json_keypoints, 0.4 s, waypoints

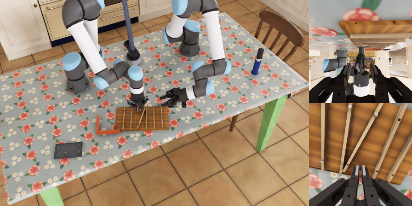R 452 -153 800, 0 0 -100, -17 -99 0, 6. L 512 -17 853, -39 -84 -37, 90 -43 1, 48. Camera 1603 -565 2151, -62 28 -73, 42 91 -1
{"right": {"points": [451.6, -153.2, 920.3, 454.3, -140.7, 800.3, 449.9, -166.0, 800.3]}, "left": {"points": [558.7, 84.1, 897.6, 542.3, -31.1, 852.8, 480.9, -2.3, 852.4]}}

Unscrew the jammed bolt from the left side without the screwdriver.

{"right": {"points": [451.6, -153.3, 920.3, 455.6, -133.3, 800.3, 448.5, -173.4, 800.3]}, "left": {"points": [558.8, 83.9, 897.5, 542.2, -31.3, 852.9, 480.9, -2.4, 852.5]}}
